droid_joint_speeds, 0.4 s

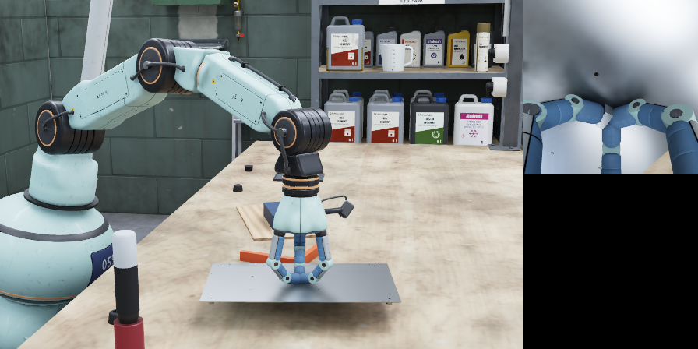R joints 34 51 50 5 68 47, 532 -385 812, 0 -5 -100, 14 -99 5, 3, tips 0 -16 132, 5 4 132, -5 4 132. Torso joints 155. Base. Camera 687 -1530 1244, -18 96 -21, 98 18 -1

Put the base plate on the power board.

[-0.11, -0.34, 0.52, -0.01, -0.18, -0.27, 1.00, 0.000, 0.000, 0.000, 0.000, 0.000, 0.000, 0.000, 0.000, 0.000, 0.000, 0.000, 0.000, 0.000]
